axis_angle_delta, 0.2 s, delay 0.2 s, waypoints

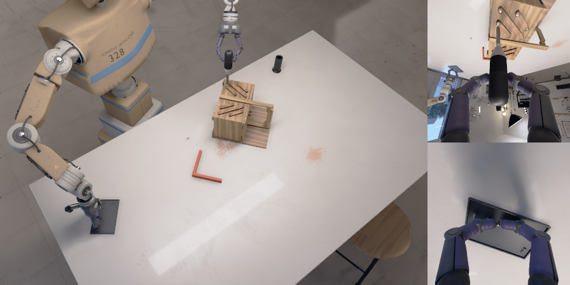R 329 -577 768, 10 -9 -99, -73 67 -13, 7, tips 0 -12 130, 0 11 130. L 481 189 1101, 30 -55 -78, 86 50 -2, 28, tips 0 22 145, 0 -23 146. Base. Camera 996 -780 2135, -28 47 -84, 85 52 0

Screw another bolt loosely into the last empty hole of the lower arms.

right position: -0.1 0.0 -0.8; rotation: -0.17 -0.18 -0.97 0.5; gripper: 0.7; thumb: 0.0 0.0 0.0; index: 0.0 0.0 0.0
left position: 0.0 0.1 0.0; rotation: 0.47 0.23 -0.85 0.8; gripper: 1.4; thumb: 0.0 -2.7 -1.2; index: 0.0 4.1 -2.2
base: 0.0 -0.1 0.0
